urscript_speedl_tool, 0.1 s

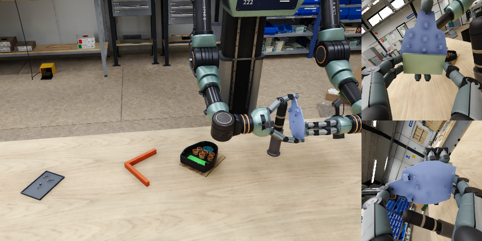R 358 507 844, 99 -3 17, 11 87 -48, 118, tips 0 -68 146, 12 67 147, -12 67 147. L 381 533 827, -99 1 -13, -11 50 86, 81, tips 0 53 145, 12 -45 146, -12 -45 146. Base. Camera 720, 0 52 85, 100 0 0

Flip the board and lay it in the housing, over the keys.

speedl(in_tool([0.000, 0.000, 0.000, 0.00, 0.00, 0.00]), a=5) # right
rq_move(47) # right
set_thumb([0.000, 0.000, 0.000]) # right
set_index([0.000, 0.000, 0.000]) # right
set_middle([0.000, 0.000, 0.000]) # right
speedl(in_tool([0.000, 0.000, 0.000, 0.00, 0.00, 0.00]), a=5) # left
rq_move(120) # left
set_thumb([0.000, 0.050, 0.000]) # left
set_index([0.000, -0.040, 0.010]) # left
set_middle([0.000, -0.040, 0.010]) # left
set_base([0.000, 0.000, 0.00])
